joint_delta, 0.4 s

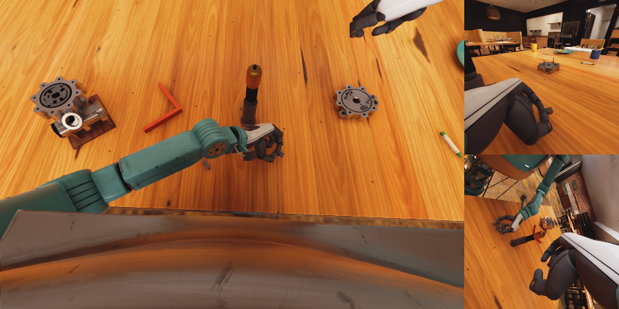R joints 88 57 -77 88 119 -67 -86, 531 -245 283, 35 12 -93, -23 97 3, 10, tips 17 30 107, 18 64 108, 7 44 74. L joints 31 15 -63 90 40 -35 41, 378 -114 30, -29 -60 -75, -89 45 -2, 1, tips 18 -34 106, 19 -55 108, 7 -45 63. Torso joints 321. Base. Head 3 66. Camera 122 3 593, 40 2 -92, 4 -100 0

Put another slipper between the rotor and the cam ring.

R500500500500499500501499i500500500m500500500 L496621546655457415527499t501496499i501506496m500500500 B500500500
